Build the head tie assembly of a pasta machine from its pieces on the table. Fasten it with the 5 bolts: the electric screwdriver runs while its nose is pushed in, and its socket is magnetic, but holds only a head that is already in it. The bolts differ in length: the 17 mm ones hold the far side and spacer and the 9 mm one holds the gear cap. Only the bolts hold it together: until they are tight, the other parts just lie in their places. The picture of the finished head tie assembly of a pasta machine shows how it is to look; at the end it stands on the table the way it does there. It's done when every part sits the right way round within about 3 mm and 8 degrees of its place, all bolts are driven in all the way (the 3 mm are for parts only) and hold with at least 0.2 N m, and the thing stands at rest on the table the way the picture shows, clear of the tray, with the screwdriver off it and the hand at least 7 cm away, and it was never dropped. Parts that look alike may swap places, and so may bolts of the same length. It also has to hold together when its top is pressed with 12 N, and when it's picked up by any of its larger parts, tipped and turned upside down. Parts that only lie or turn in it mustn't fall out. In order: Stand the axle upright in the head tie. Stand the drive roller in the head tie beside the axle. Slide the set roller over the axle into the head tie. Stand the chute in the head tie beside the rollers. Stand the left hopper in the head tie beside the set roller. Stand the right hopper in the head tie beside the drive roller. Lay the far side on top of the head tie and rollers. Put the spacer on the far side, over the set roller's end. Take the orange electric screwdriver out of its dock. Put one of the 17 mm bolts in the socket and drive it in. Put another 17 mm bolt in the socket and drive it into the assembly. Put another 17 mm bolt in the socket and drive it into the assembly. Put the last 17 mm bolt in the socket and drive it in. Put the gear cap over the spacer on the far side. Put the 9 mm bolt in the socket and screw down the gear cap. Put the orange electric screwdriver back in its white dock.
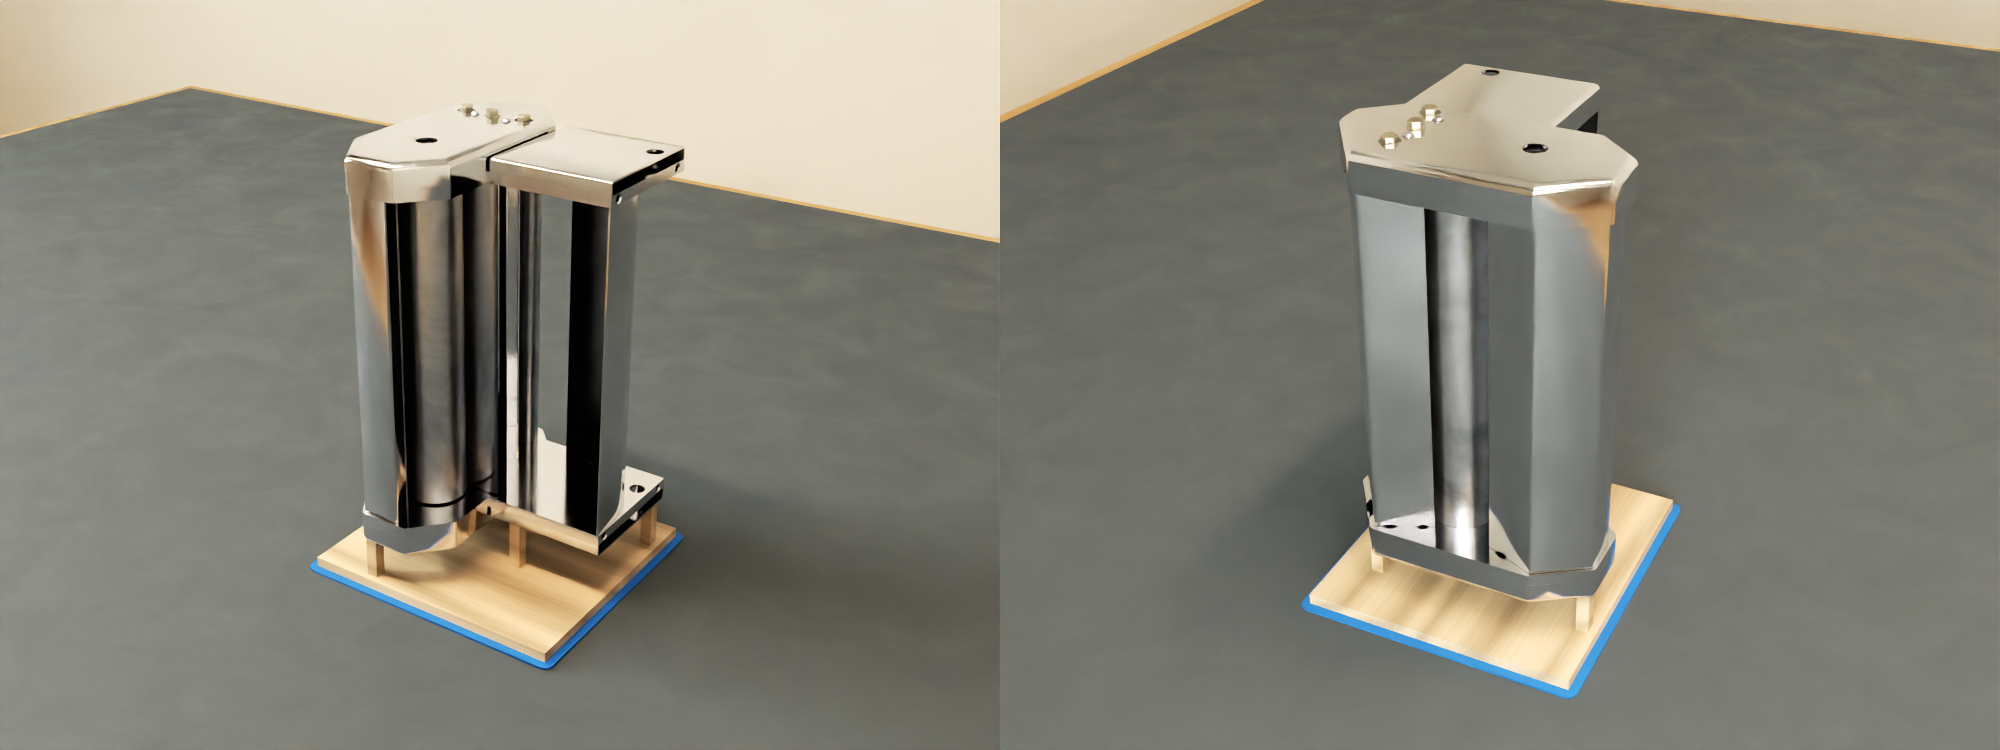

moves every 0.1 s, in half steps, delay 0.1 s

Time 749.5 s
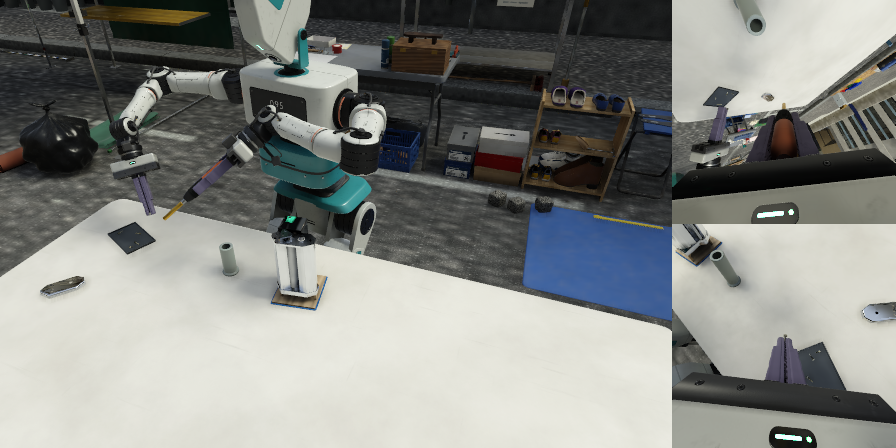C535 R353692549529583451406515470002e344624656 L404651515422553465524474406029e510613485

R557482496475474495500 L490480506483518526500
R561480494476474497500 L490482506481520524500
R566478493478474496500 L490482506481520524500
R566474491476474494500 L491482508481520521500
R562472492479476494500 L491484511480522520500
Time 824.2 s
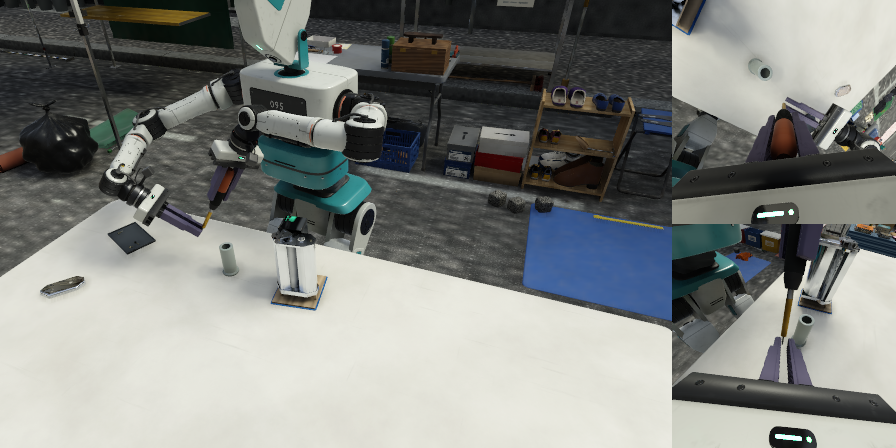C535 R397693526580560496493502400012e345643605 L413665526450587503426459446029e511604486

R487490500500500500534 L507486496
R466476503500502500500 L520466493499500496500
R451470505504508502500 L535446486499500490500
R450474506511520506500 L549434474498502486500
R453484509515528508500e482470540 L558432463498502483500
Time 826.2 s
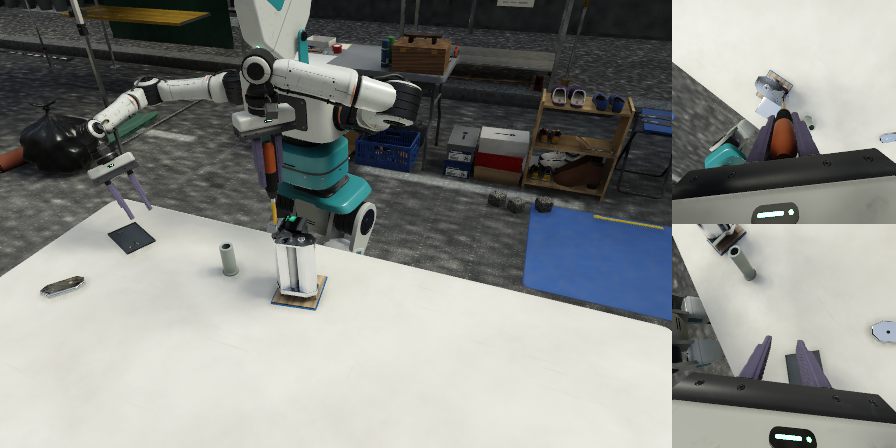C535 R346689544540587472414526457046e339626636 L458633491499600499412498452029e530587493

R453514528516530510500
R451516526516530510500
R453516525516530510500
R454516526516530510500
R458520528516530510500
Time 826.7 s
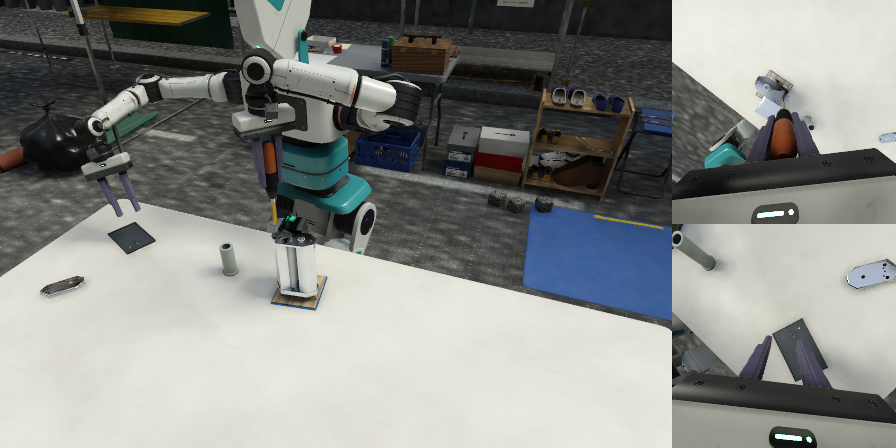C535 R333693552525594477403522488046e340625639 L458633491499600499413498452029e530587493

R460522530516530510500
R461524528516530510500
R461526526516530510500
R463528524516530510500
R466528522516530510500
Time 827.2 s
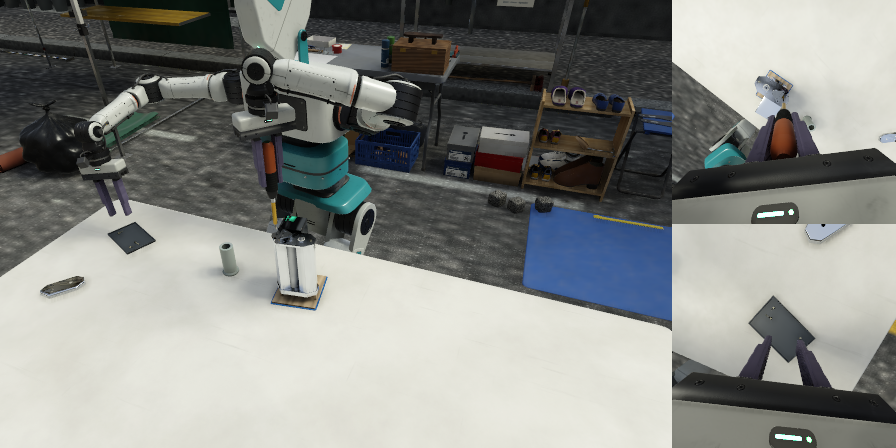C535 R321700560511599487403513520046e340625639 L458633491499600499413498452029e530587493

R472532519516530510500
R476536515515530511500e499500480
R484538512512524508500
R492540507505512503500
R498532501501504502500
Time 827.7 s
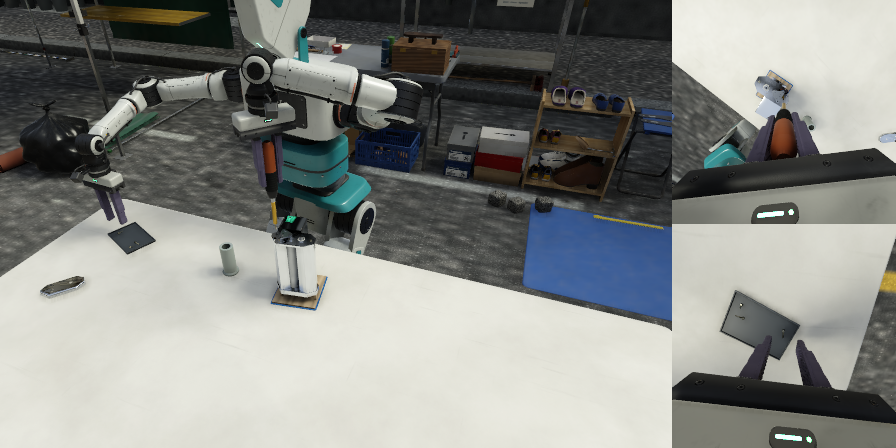C535 R315709564501600499411502545046e339626634 L458633491499600499413498452029e530586493

R500514500
hold
hold
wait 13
L500504500
L498510501
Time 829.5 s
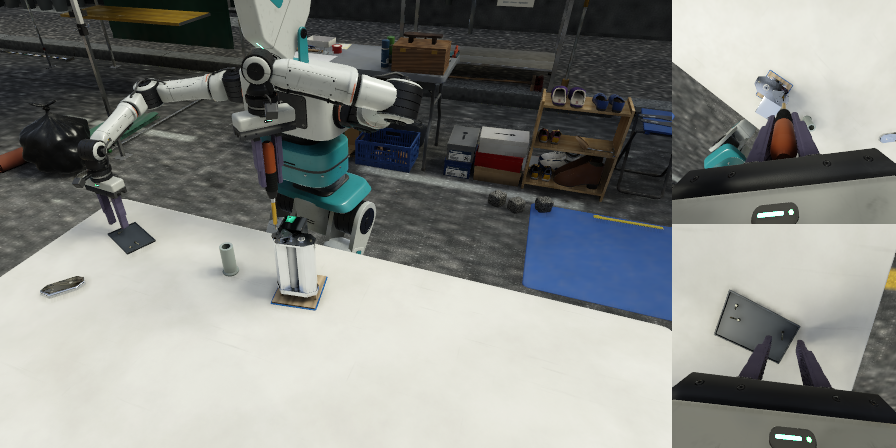C535 R315712564501600499411501546046e339627634 L458633491499600499413498452029e530586493

L498512501
L501510502
L501506502
L500504500
L500504500
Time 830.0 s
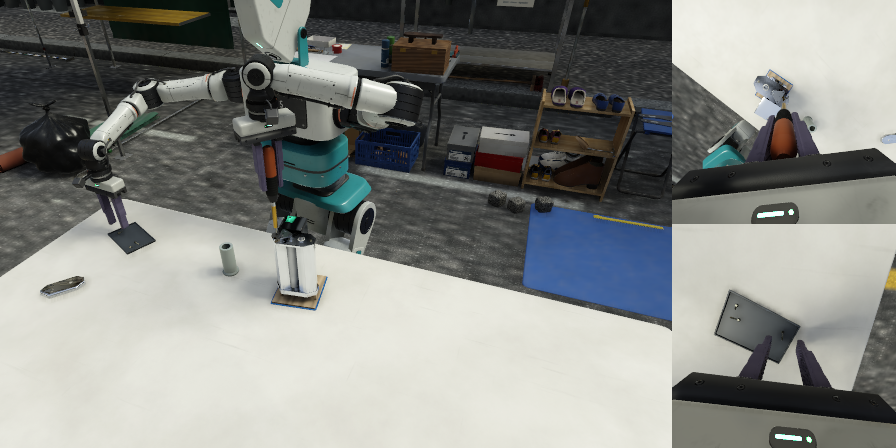C535 R315712564501600499411501546046e339627634 L458636491499600499413498451029e531587492

L500502500500502500500
L500502500
L500504500
hold
L503506500
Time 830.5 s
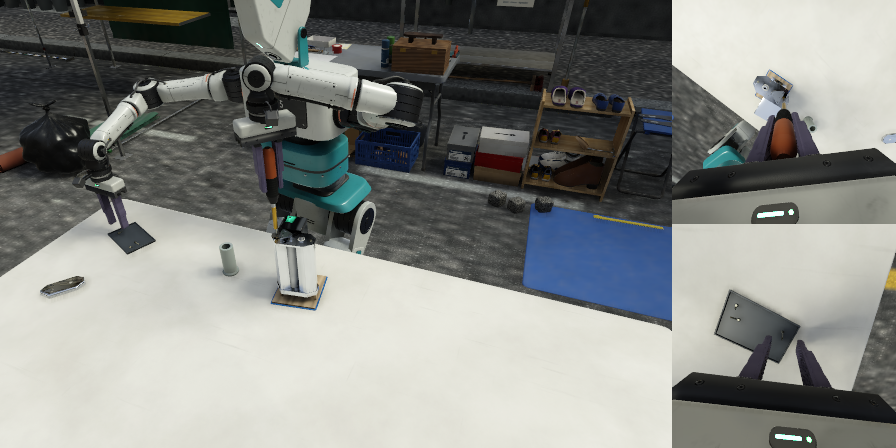C535 R315712564501600499411501546046e339627634 L458637491499600499412498452029e531587492

hold
hold
hold
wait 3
L502500499
L502496499
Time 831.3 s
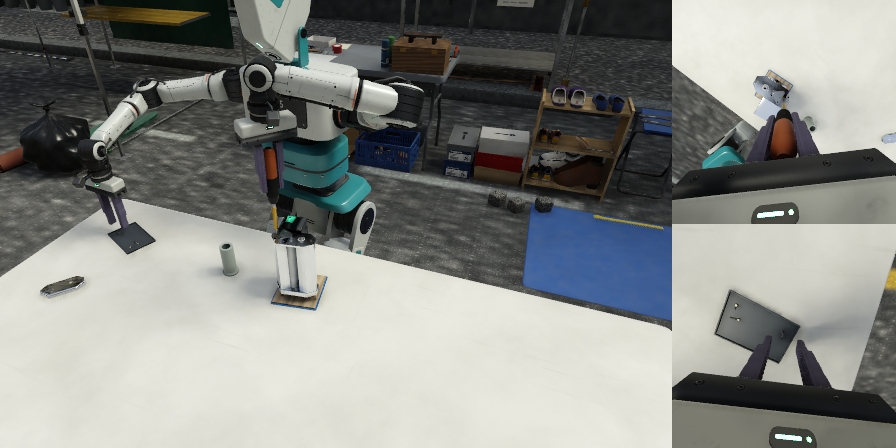C535 R315712564501600499411501546046e339627634 L458637491498600499412498452029e531588492

hold
L500498500
L500500500
L500502500
L499502498
L499502498
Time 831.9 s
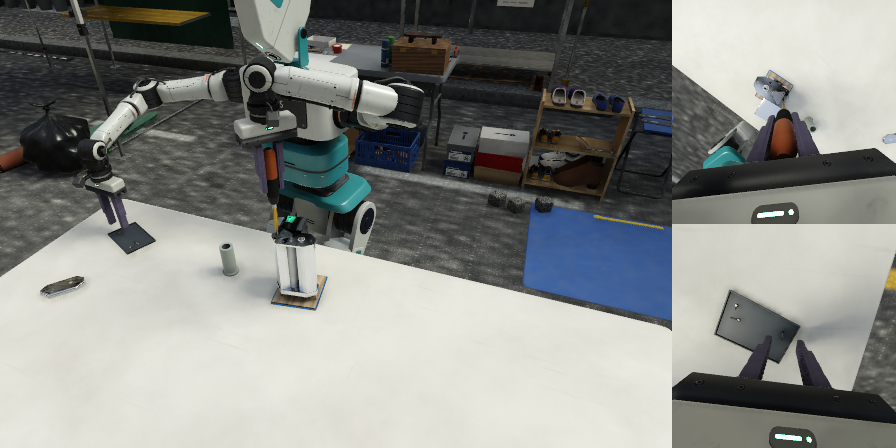C535 R315712564501600499411501546046e339627634 L458638491499600499412498452029e531588492

L500502500
hold
hold
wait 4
L498502501
L498508501
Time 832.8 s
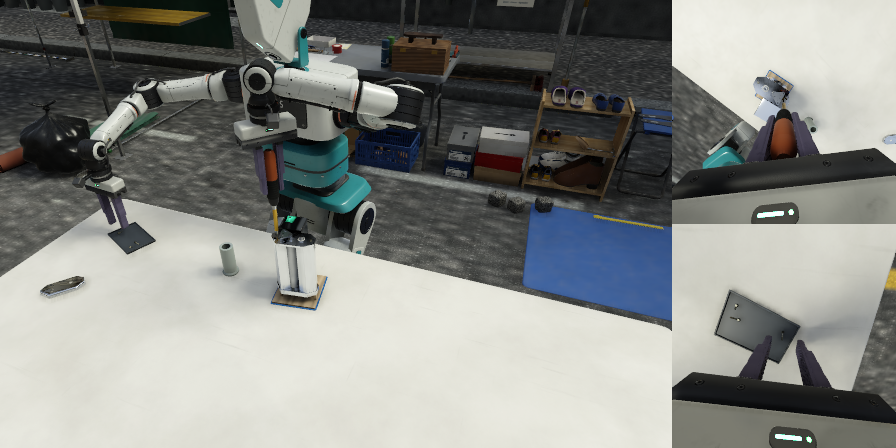C535 R315712564501600499411501546046e339627634 L458638491499600499412498452029e531588492

L500510500
L500512500
L500514500
L500514500
hold
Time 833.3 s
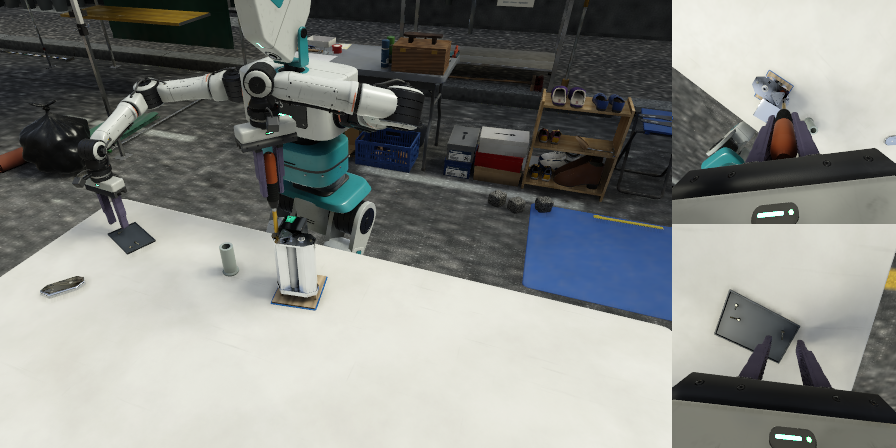C535 R315712564501600499411501546046e339627634 L458640491499600499412498452029e531589492

L500512500
hold
L500514500
hold
hold
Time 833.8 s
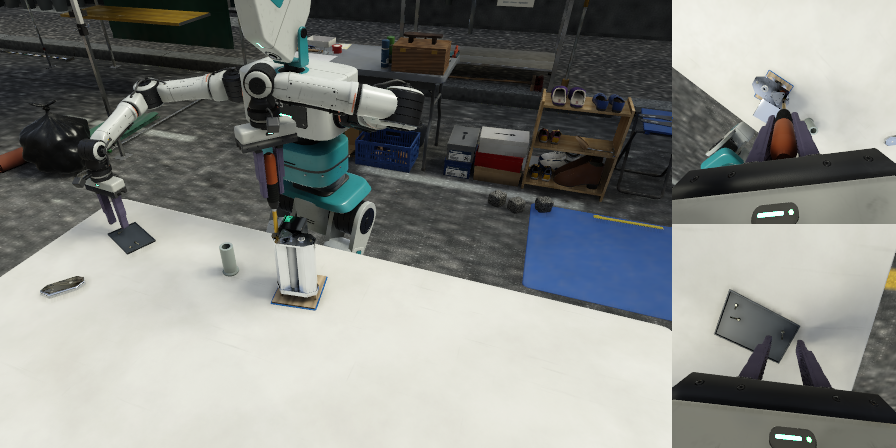C535 R315712564501600499411501546046e339627634 L458641491499600499412498452029e531589492

L499514498
hold
hold
L502514499
hold
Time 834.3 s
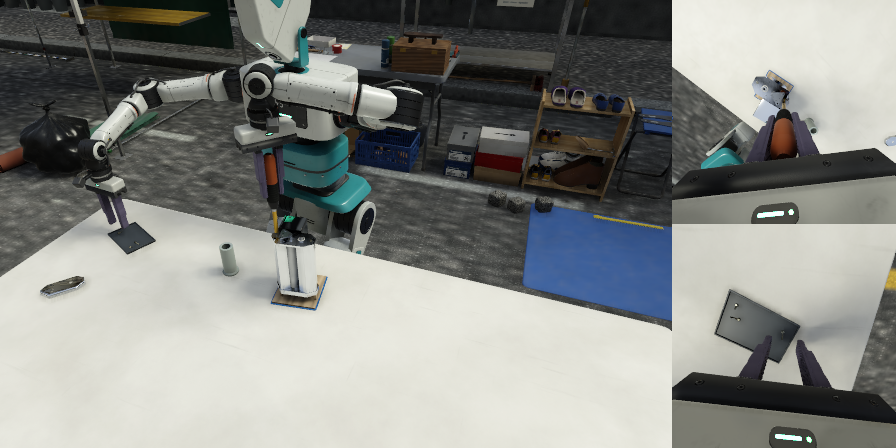C535 R315712564501600499411501546046e339627634 L458641491499600499412498452029e531589491

hold
L500514500502500499500
hold
L501514502
L500514500
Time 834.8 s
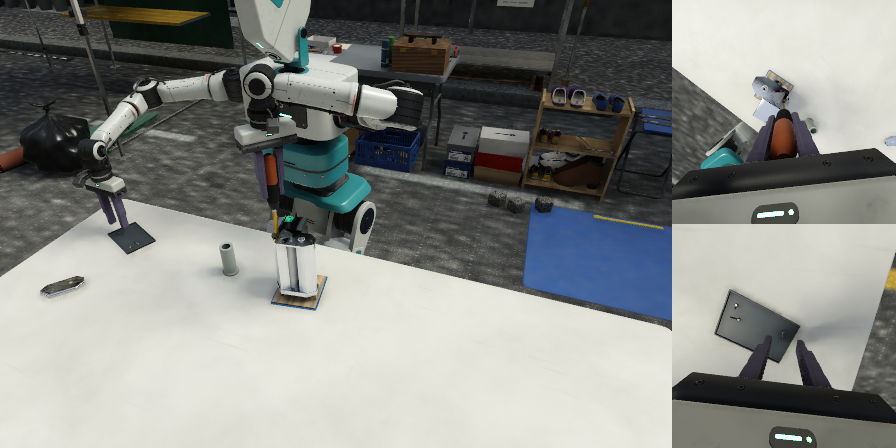C535 R315712564501600499411501546046e339627634 L458641491499600499412498452029e531589491

L500514500
L500516500
hold
hold
L502514499
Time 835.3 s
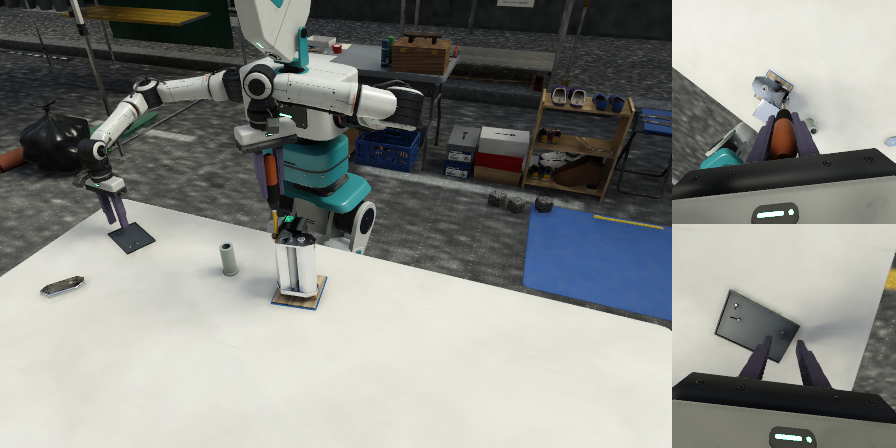C535 R315712564501600499411501546046e339627634 L458641491499600499412498452029e531589491

hold
hold
L500514500
hold
L500514500
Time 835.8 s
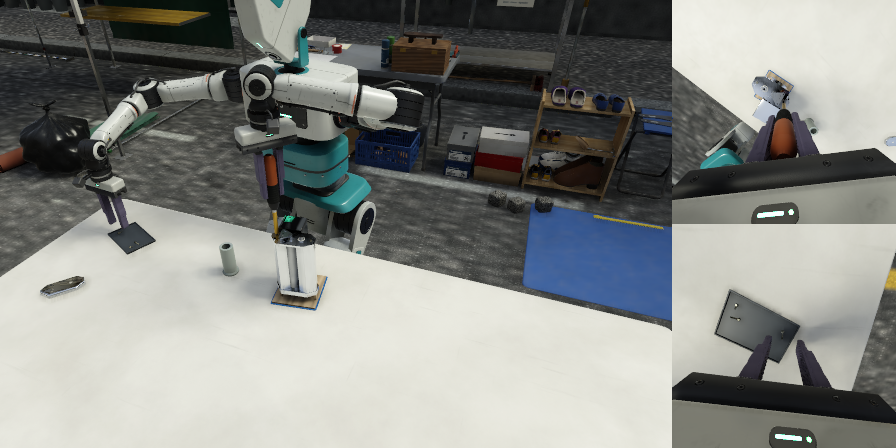C535 R315712564501600499411501546046e339627634 L458641491499600499412498452029e531590491

hold
hold
L500514500
hold
hold
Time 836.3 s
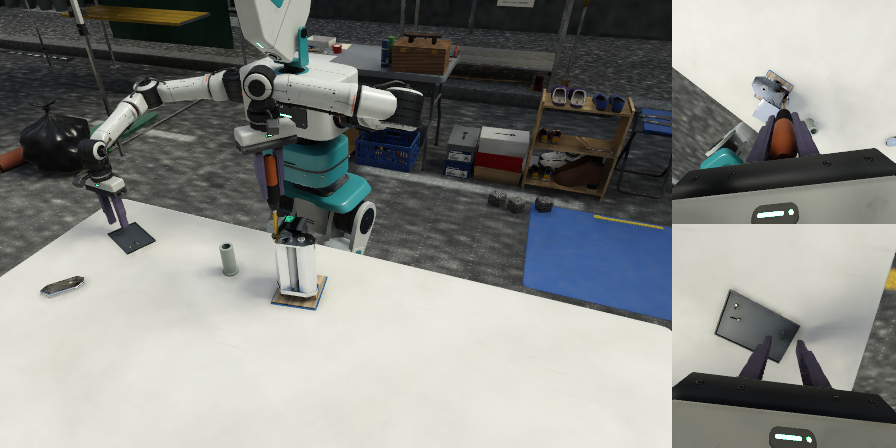C535 R315712564501600499411501546046e339627634 L458642491499600499412499452029e531590491

L502514499
hold
L500514500
L500514500
hold
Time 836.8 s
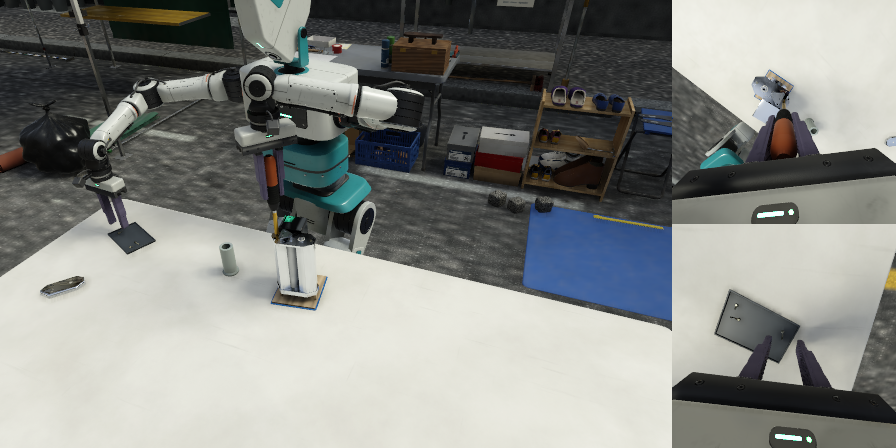C535 R315712564501600499411501546046e339627634 L458642491499600499412498452029e531590491

hold
hold
L500514500
hold
hold
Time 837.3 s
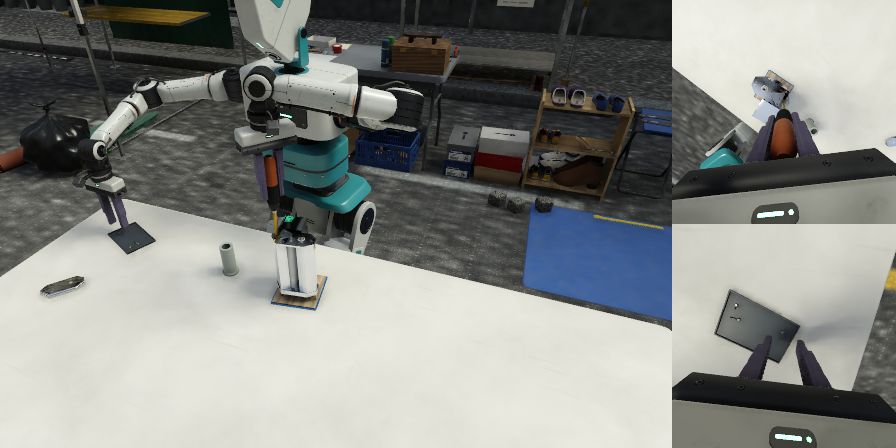C535 R315712564501600499411501546046e339627634 L458642491499600499412499452029e531590491

L502514499
hold
L500514500
L500514500
hold
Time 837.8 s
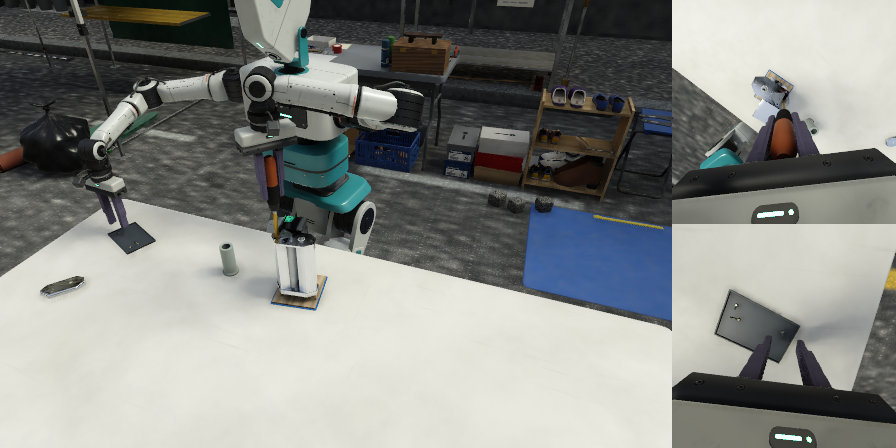C535 R315712564501600499411501546046e339627634 L458642491499600499412498452029e531590491

hold
hold
hold
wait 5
L501508502
L503498503
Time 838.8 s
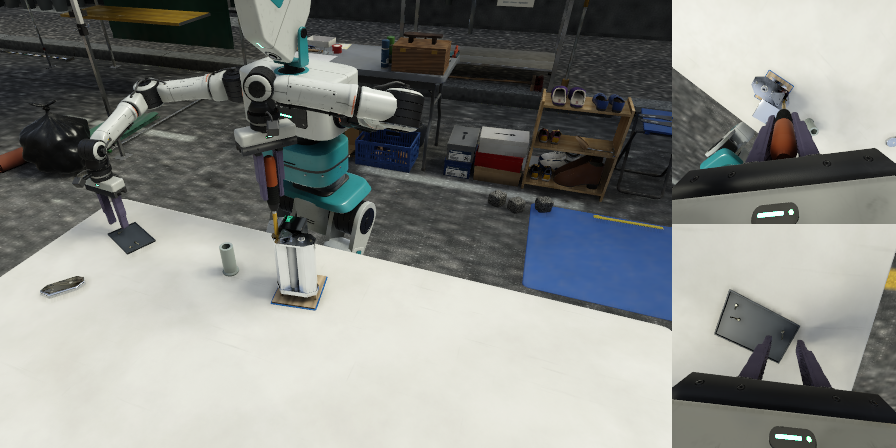C535 R315712564501600499411501546046e339627634 L458642491499600499412499452029e531590491

L503488503
L503484503
L501476502
L500474500
L500484500
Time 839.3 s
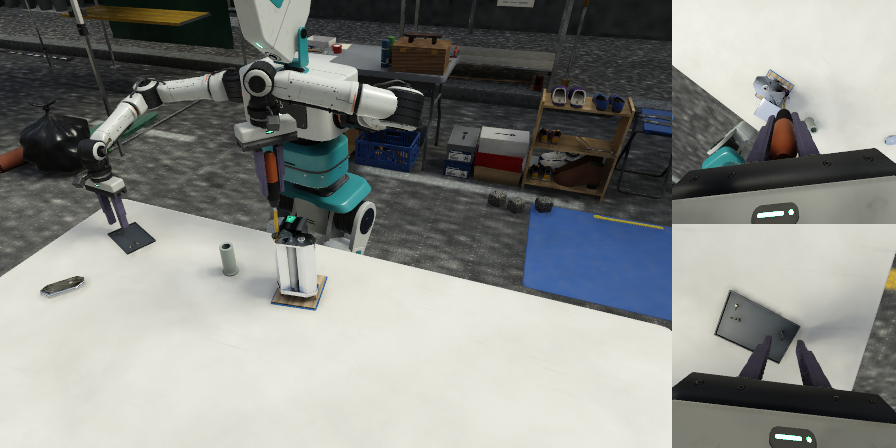C535 R315712564501600499411501546046e339627634 L458639491499600500412499452029e531589492

hold
L500498500
hold
hold
hold
hold
L500498500
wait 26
R502504499506500498464
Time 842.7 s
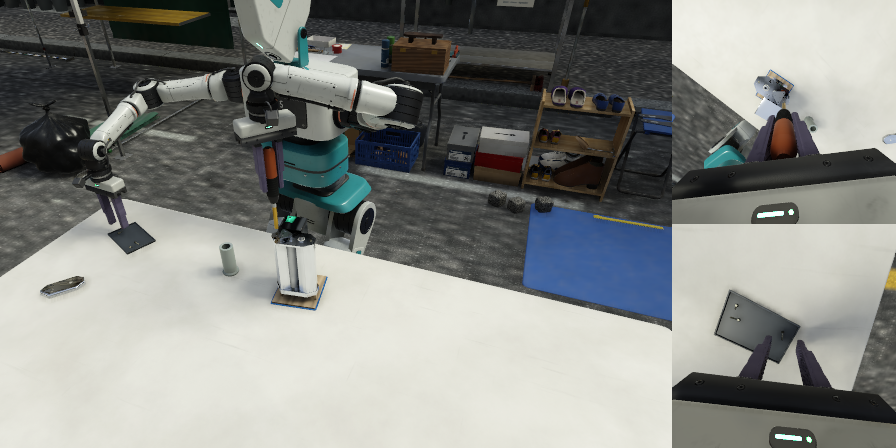C535 R315712564501600499411501546046e339627634 L458637491499600499412499452029e531588492

R504510499516498491500
R507514499522498489500
R507514499523498490500
R506512500519498491500
R501510502
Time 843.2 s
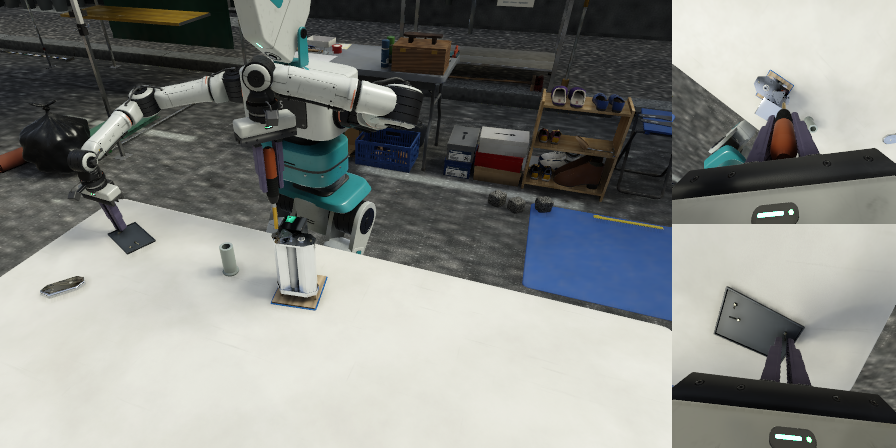C535 R316715564509598515410501544010e339629622 L458637491499600499412499452029e531588492

R500510503
R500510500
R499508498
R499506498
hold
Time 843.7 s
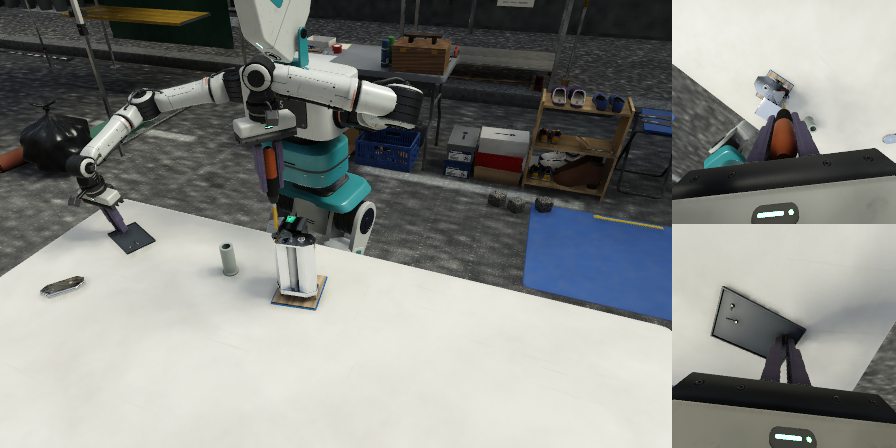C535 R316718564510598518410501544010e340631618 L458637491499600499412499452029e531588492

hold
R500500500500500500491
hold
hold
hold
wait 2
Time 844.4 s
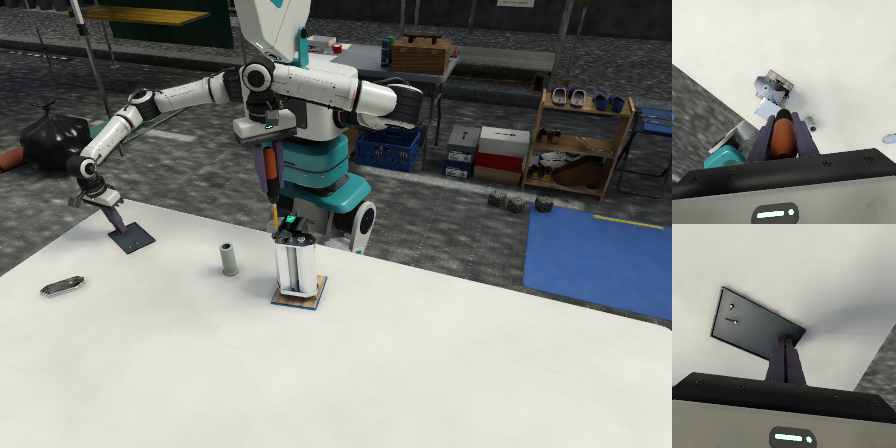C535 R316718564510598518410501544002e340631618 L458637491499600500412499452029e531588492

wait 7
R500496500
R501492502
R503488500
R505488496
R503496495
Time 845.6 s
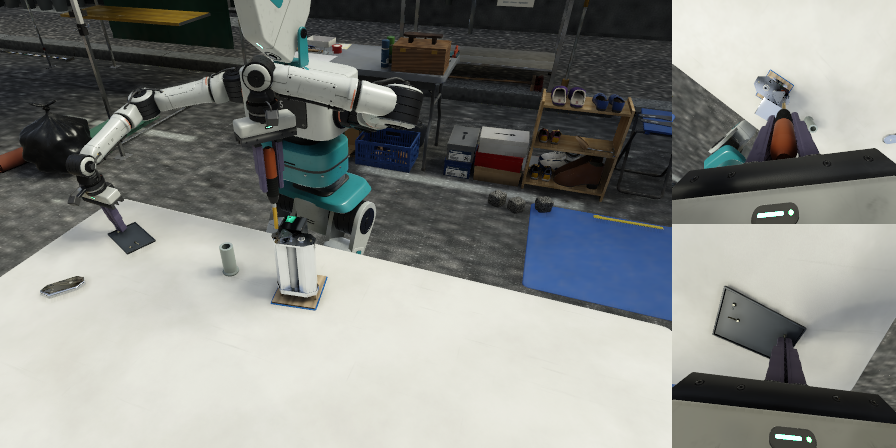C535 R317716564510598517410501544002e340630618 L458637491499600499412499452029e531588492

R502508496
R500512500
R501510502500500500514
R500504500500500500507
hold
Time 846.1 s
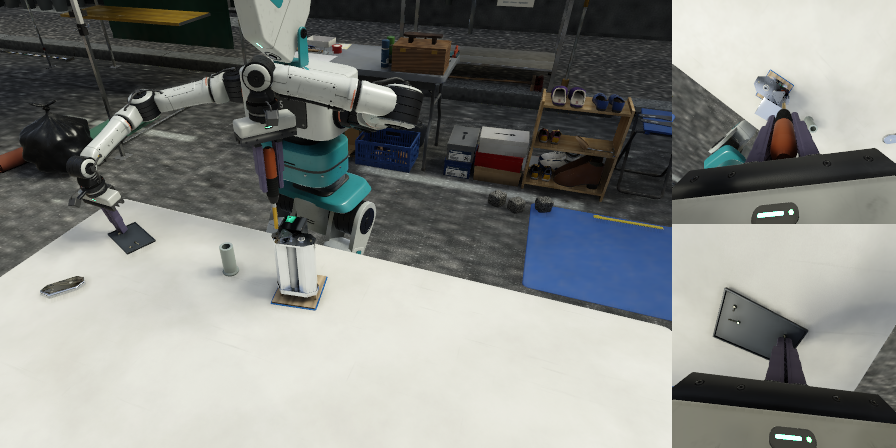C535 R317718563510598518410501544002e340631617 L458637491499600499412499452029e531588492

R500500500
hold
hold
hold
hold
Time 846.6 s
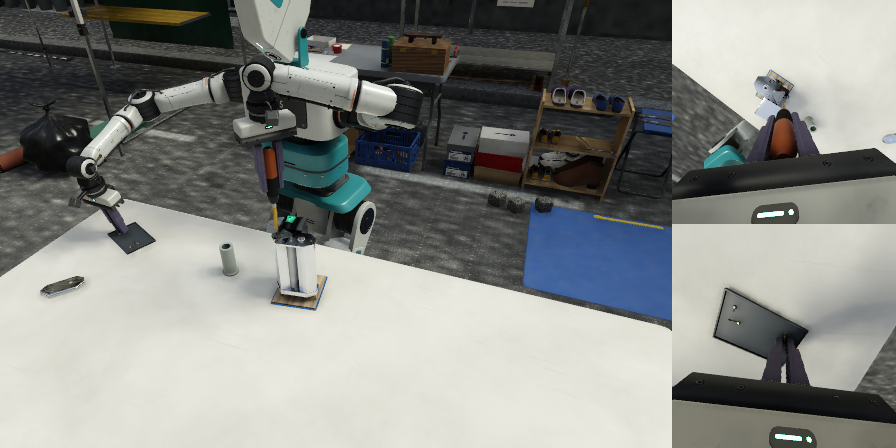C535 R317718563510598518410501544008e340631617 L458637491499600499412499452029e531588492

hold
R498502501493500504500
R498502501482500510500
R498502501476500512500
R500502497475500511500
R500502497482500507500
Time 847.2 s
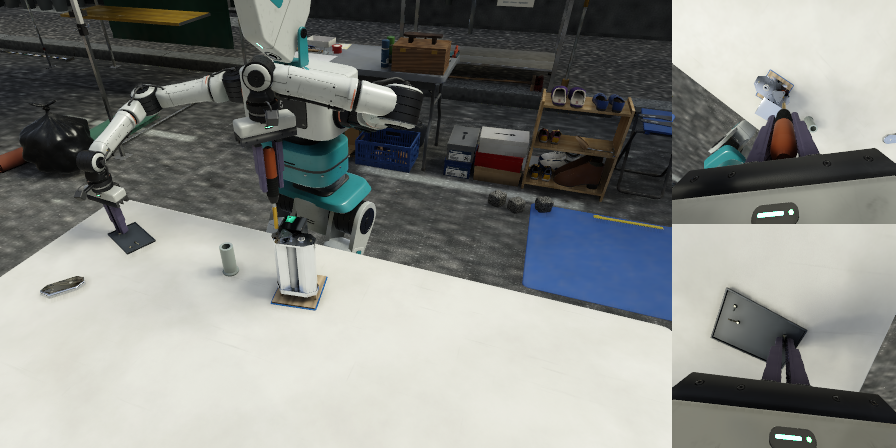C535 R317718563502600504410500544008e339630627 L458637491499600500412499452029e531588492

R500502500
R500502500
hold
hold
R500500500500500500493
hold
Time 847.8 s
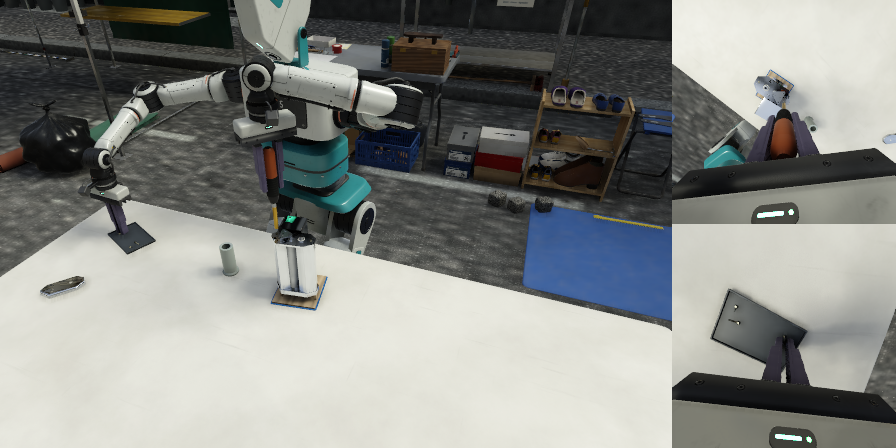C535 R317719563500600499410501544008e339630632 L458637491499600499412499452029e531588492

hold
hold
hold
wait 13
R500488500 L497486503503496500500
R502464499499498498500 L491464505506490500500
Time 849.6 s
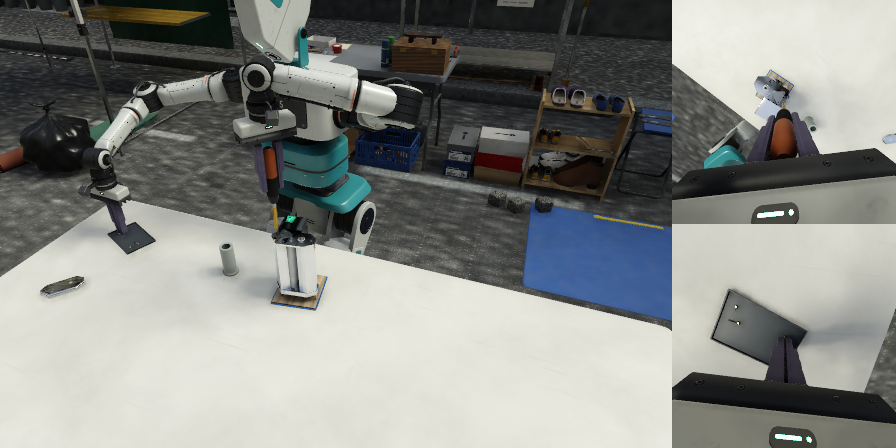C535 R317719563500600499410501544002e339630632 L458637491499600499412499452029e531588492

R508448493492492499500 L477456510510484502500
R518446490483484499500 L458464515515476503500
R525454486477478498500 L442480521518472503500
R534462481476476497500 L433494526518472503500e452490502
R543470479476476497500 L429504527517472504500
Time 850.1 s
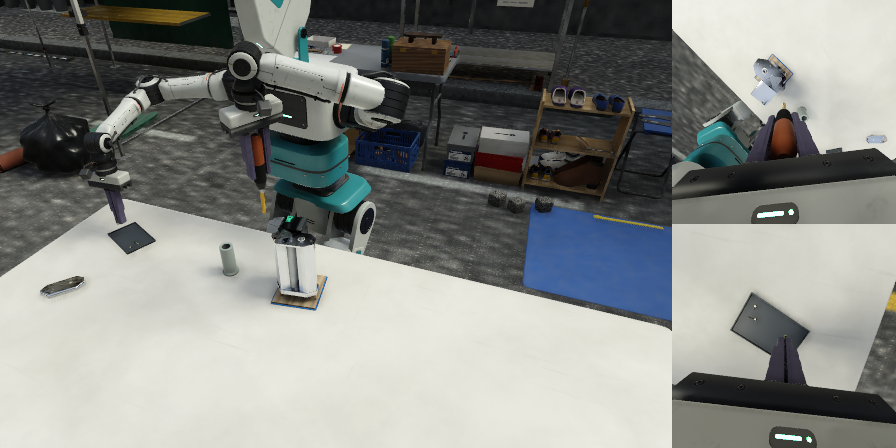C535 R320706561501599488406505533002e340626640 L449629495497599511422505437029e522585492

R547472475476476497500 L423512527517472504500
R552476474476476497500 L419520528518472503500
R557480474476476497500 L414524529518470503500
R558482476475476498500 L414528532517470504500
R558484476475478498500 L418530534517472504500
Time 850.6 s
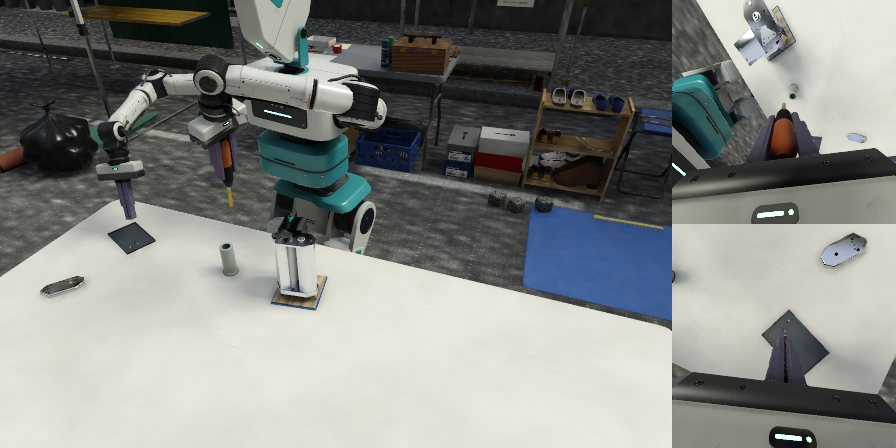C535 R334699554509594467401512508002e342624650 L428633503490596527442516420029e506586492

R559484473476478497500 L422538533517472504500e459520501
R563484472476476497500 L423546530517472504500
R567484471475476498500 L431550530517472504500
R569484470475476498500 L444552533517474504500
R572482470477476498500 L462546530511482504500
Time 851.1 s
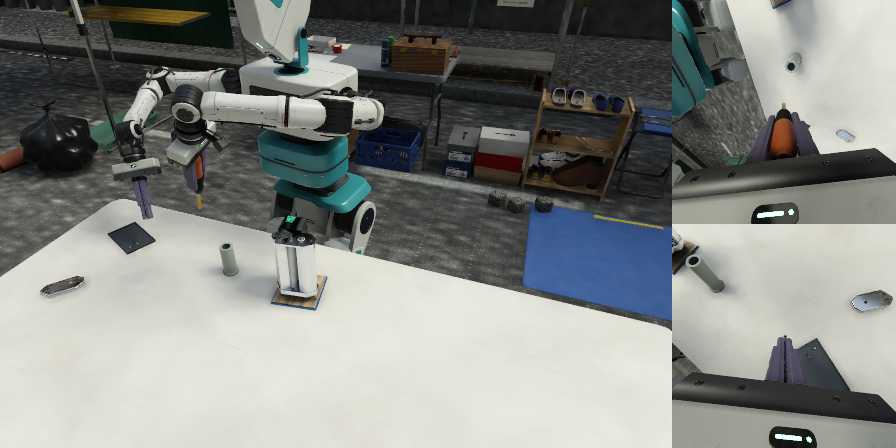C535 R351695546520583449402513483002e344624655 L406645512478590538465529411029e494593492

R574482470476476497500 L480536520507490502500
R579482469475476498500 L494522511
R582480469475476498500 L500510503501498502500
R579478472477478498500e494504484
R571478473479480497500 Le501494502
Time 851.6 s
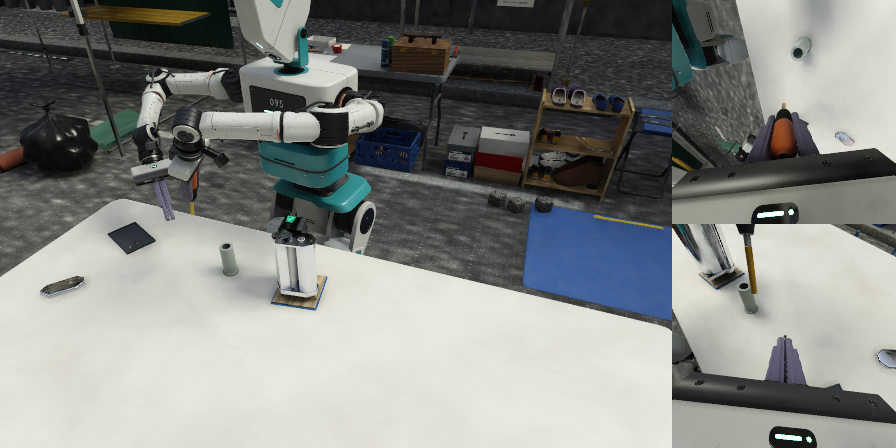C535 R373689537534570437409507459002e344626654 L400654517473587541473534410029e493599491

R560480475483482499500 L501496502
R545486482489486499500
R526490491492492499500
R510494496
hold
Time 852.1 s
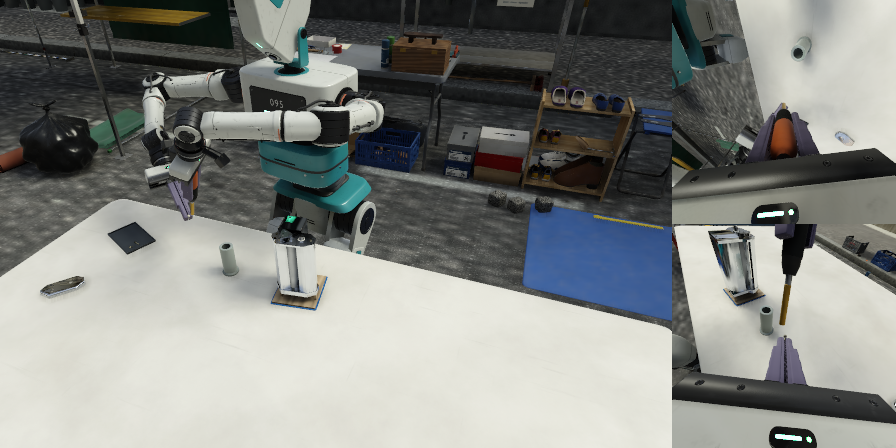C535 R387685532544560433416501445002e342628649 L401654517473587541473534410029e493598491

hold
hold
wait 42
L496500501
L490504504
L485506507
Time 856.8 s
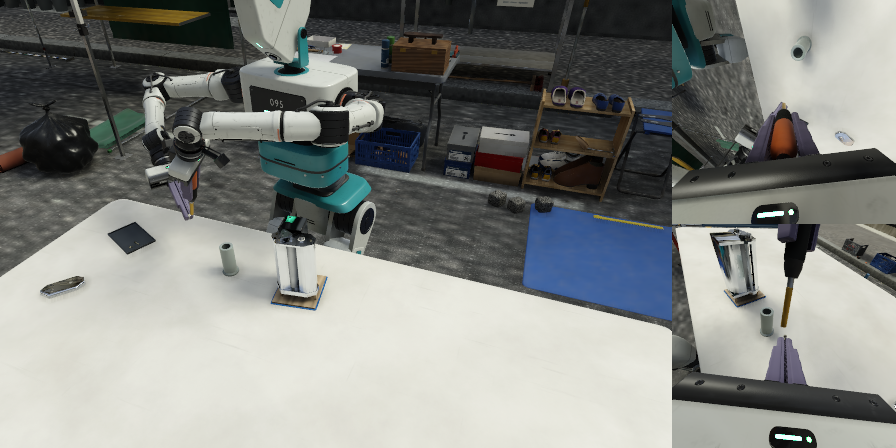C535 R387685532544560433416501445002e342628649 L400654517473587541473534410029e492598492

L488506508
R500498500 L491504505
L494504502
L497504503
L497504503
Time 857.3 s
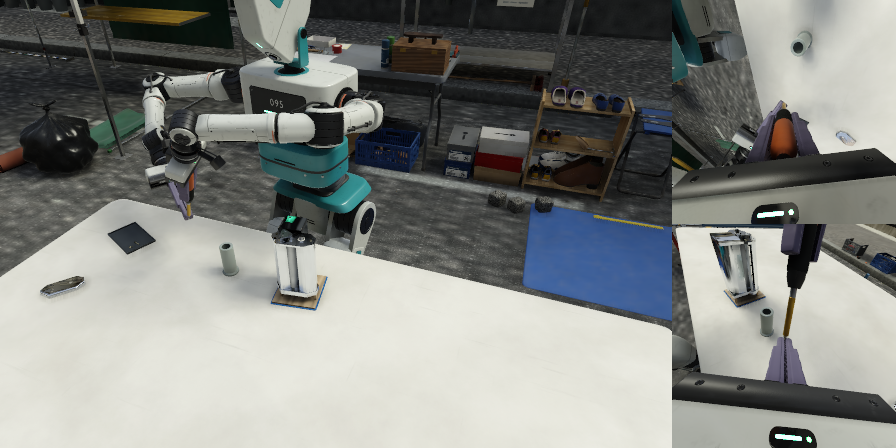C535 R387684532544560433416501445002e342628649 L397656518473587541473534410029e490599492

hold
L498502501498502501500
L501504502497510505500
L501502502494524511500
R502496499 L500502500490534516500
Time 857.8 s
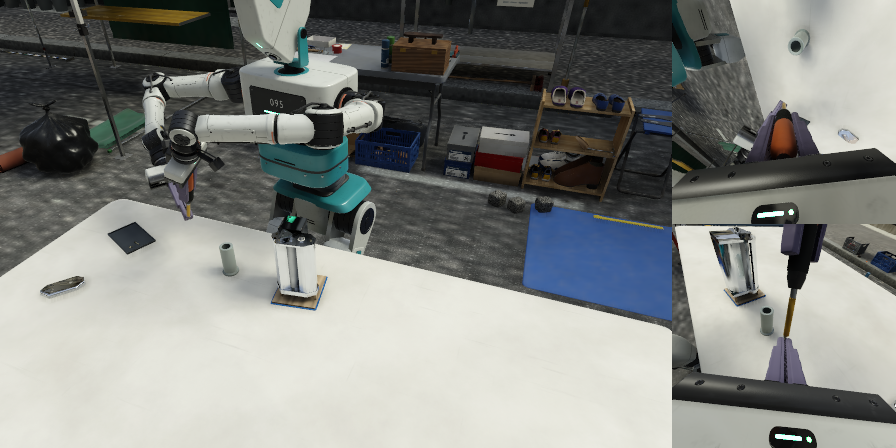C535 R387685532544560433416501445002e342628649 L397656519473587541467532411029e489599492

L498502501487538519500
L500502503487540519500
L500504503487540519500
L500504503487538519500
L500502503487538519500
